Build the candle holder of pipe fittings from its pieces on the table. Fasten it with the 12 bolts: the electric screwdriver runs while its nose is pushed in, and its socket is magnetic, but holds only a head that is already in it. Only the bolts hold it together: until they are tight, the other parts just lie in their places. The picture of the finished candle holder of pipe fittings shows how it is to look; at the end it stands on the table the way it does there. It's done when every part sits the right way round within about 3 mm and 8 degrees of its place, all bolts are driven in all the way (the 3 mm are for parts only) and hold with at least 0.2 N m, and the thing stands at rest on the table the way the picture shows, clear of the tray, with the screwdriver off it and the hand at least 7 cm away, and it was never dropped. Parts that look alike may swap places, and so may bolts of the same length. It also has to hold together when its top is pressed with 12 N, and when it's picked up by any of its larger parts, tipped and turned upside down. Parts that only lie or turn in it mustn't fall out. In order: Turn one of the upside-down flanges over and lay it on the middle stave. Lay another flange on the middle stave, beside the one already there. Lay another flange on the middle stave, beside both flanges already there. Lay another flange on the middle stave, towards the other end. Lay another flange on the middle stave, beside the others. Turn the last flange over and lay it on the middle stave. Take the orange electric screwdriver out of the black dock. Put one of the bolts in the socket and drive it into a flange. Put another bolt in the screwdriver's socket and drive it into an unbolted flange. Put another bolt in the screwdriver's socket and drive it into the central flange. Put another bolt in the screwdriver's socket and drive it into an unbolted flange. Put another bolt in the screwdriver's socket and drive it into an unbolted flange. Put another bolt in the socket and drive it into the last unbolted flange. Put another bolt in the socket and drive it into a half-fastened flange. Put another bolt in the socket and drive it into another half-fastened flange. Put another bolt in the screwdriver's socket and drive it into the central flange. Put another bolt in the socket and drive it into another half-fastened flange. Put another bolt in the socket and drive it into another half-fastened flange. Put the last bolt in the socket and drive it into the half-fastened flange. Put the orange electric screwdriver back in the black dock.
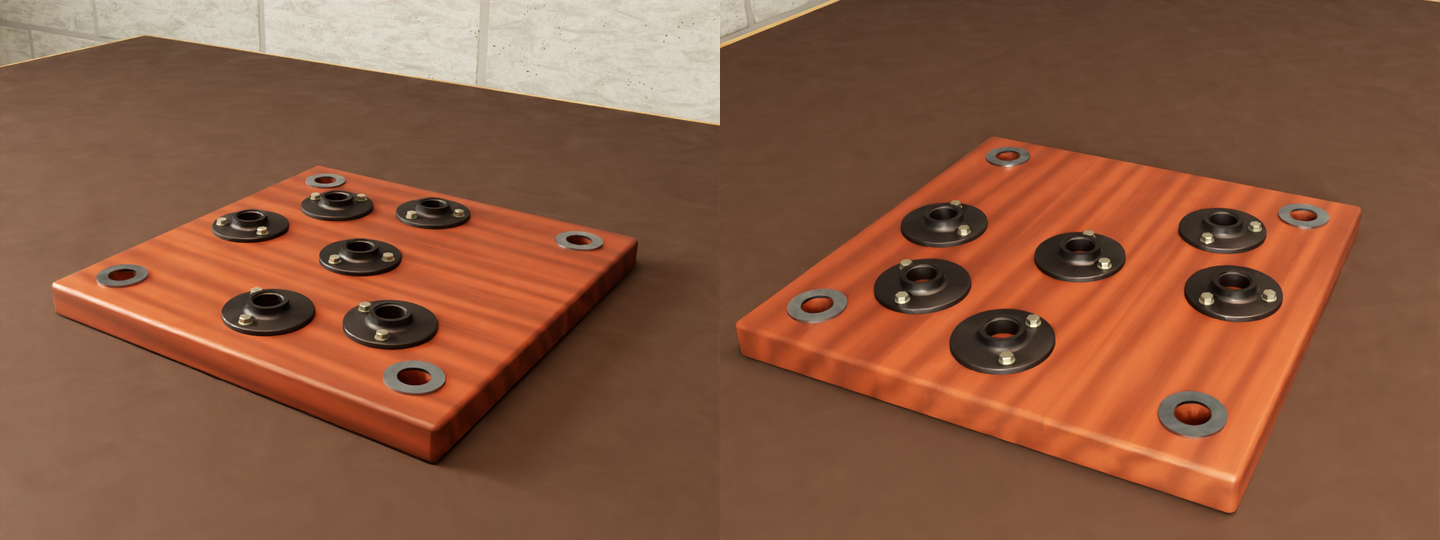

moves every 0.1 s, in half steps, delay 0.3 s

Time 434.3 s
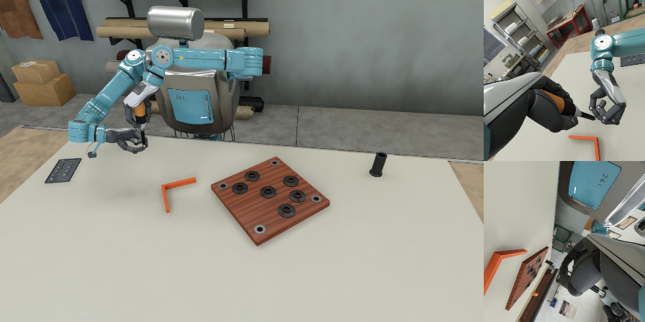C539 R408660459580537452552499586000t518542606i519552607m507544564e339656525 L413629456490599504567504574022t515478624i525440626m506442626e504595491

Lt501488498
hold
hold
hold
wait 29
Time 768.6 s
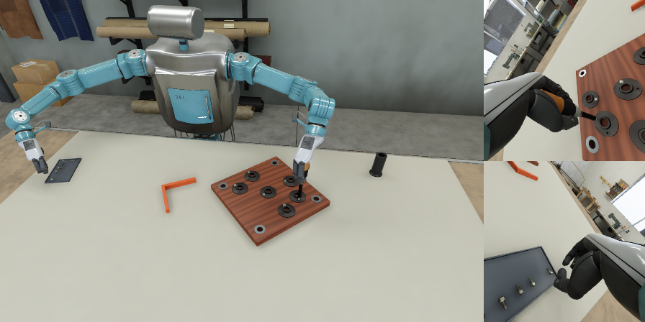C539 R303690467506599490552489415002t518534607i518559608m507544574e308637556 L544664423508600494551501586021t516478625i524440626m506443626e556633514

Lt501488498
hold
hold
hold
hold
hold
Lm500504498
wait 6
L498500499
L498502499
L500504500
L500506500
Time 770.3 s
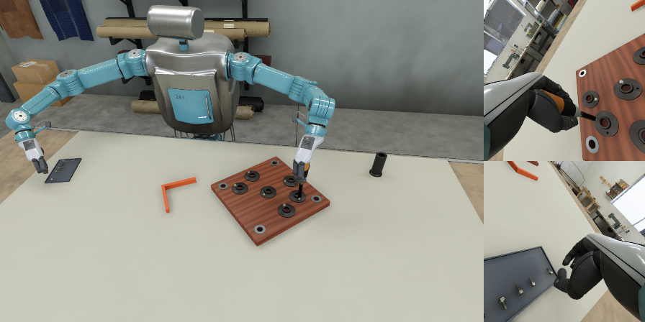C539 R303690467506599490552489415002t518534607i518559608m507544574e308637556 L544664423508600494551501586021t515478624i524441626m506444625e556633514

L500506500
L500506500e503496503
L499506502
L499506502t502488498
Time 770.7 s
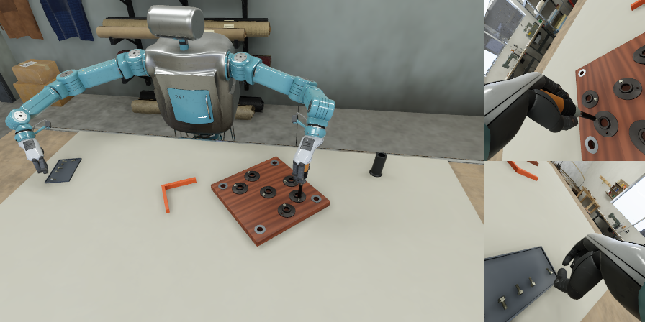C539 R303690467506599490552488415002t518534607i518559608m507544574e308637556 L544665423508600494551501586021t515478624i524441626m506444625e556634514

L500508500
L500506500
L500498500i499507498
hold
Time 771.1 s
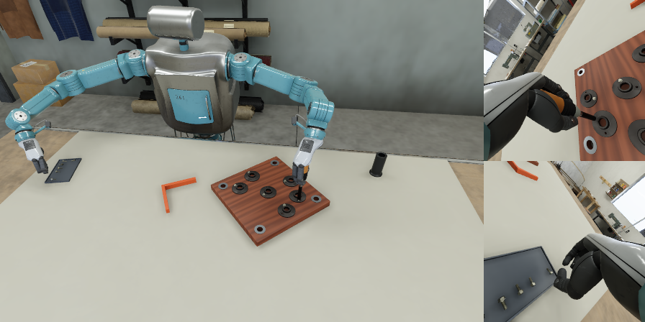C539 R303690467506599490552489415002t518534607i518559608m507544574e308637556 L544667423508600494551501586021t515478624i524441626m506444625e557634514

hold
hold
hold
hold
